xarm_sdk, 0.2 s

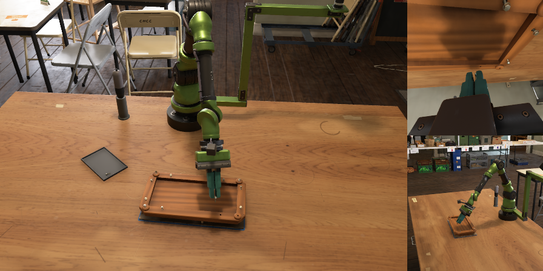R 479 122 87, 59 11 -80, -21 98 -3, 6. Camera 1166 121 830, -79 -4 -61, -6 100 1
arm.set_servo_cartesian([478.8, 121.8, 87.0, -177.9, 36.8, -166.4])
arm.set_gripper_position(56)

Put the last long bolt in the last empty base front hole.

arm.set_servo_cartesian([488.1, 133.4, 76.0, -177.9, 37.0, -166.3])
arm.set_gripper_position(2)
